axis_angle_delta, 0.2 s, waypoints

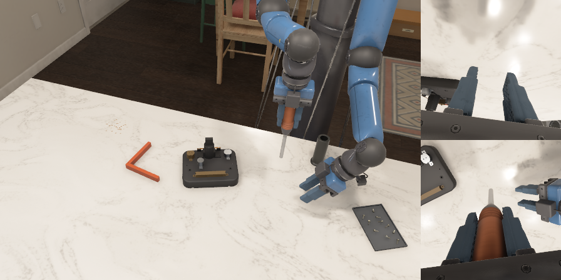R 437 224 1049, 0 0 -100, -58 82 -1, 32. L 434 325 836, 37 -46 -81, 77 64 -1, 36. Base. Camera 1103 640 1674, -50 -54 -68, -73 68 0

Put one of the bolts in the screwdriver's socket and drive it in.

right position: -0.2 -0.1 0.2; rotation: 0.43 -0.90 0.00 0.2; gripper: 0.0
left position: -0.2 -0.1 0.1; rotation: 0.54 -0.84 0.06 0.5
base: 0.7 0.8 -1.5
